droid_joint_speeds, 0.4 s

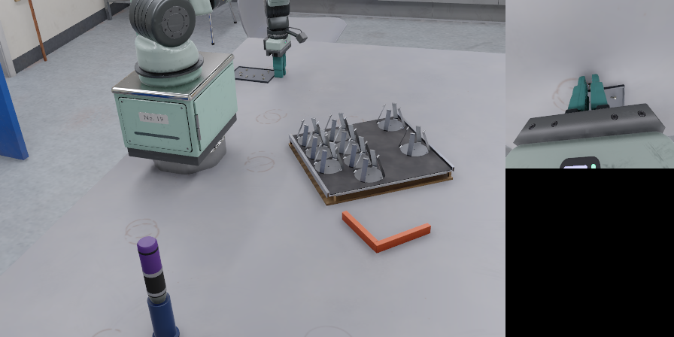R joints -59 76 40 78 -58 48 -59, 72 530 14, 0 0 -100, -6 -100 0, 11. Camera 714 -1230 812, -34 78 -52, 93 36 -7

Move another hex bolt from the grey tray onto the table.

[0.00, -0.02, 0.00, 0.01, 0.01, 0.01, 0.00, 0.88]
